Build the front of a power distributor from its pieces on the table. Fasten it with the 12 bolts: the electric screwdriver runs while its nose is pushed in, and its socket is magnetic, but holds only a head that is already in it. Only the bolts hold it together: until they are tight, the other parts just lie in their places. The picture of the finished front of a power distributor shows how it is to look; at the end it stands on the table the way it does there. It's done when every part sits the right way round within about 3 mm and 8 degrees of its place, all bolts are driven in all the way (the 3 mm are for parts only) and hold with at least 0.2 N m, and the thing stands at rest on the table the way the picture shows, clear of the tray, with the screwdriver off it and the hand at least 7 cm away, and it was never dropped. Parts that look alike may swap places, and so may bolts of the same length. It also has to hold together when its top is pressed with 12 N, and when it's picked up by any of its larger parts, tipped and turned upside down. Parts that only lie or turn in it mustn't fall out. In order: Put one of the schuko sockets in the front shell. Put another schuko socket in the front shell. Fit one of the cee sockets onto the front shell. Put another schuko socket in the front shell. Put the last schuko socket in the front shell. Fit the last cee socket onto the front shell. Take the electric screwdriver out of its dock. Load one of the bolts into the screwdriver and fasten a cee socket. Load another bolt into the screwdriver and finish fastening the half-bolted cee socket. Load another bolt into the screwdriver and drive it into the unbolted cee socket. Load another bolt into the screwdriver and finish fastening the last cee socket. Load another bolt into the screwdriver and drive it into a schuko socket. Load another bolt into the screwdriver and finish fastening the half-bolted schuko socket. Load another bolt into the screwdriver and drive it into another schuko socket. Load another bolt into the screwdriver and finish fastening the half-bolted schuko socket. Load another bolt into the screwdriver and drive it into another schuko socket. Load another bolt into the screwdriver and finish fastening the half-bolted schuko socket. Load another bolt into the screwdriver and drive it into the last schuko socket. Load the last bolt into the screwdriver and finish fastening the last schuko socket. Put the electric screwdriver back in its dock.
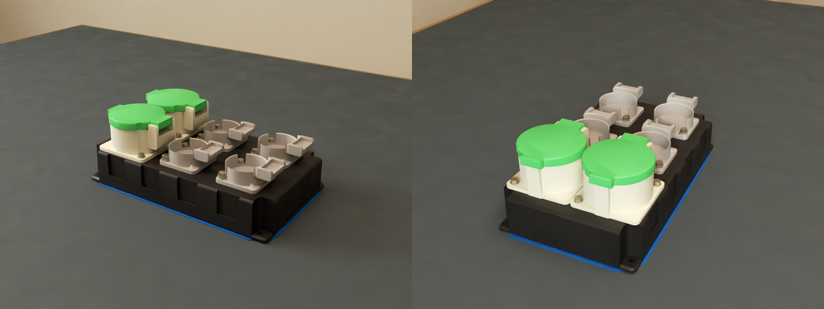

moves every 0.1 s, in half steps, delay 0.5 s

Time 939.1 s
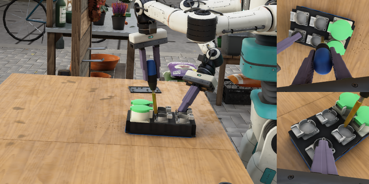C516 R548641662451570449428501569000e560554757 L518609660515598508408517464036e550549592

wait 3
L498482496503498496500
L499482494505498497500
L500482491506500499500
L501482493506500499500
L499482498501500497500
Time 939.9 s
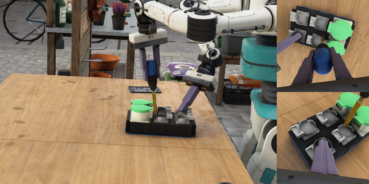C516 R548641662451570449428501569000e560554757 L518609660515599508408517464036e550549592

L497482504496500497500
L497482508496500496500
L492484506496498493500
L493484508494500492500
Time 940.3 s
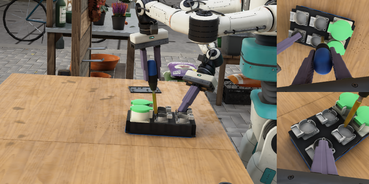C516 R548641662451570449428501569000e560554757 L519609659514599510408517465036e551550589

L493482508495500494500
L494482501
L493482495504498494500
L494482492506498495500
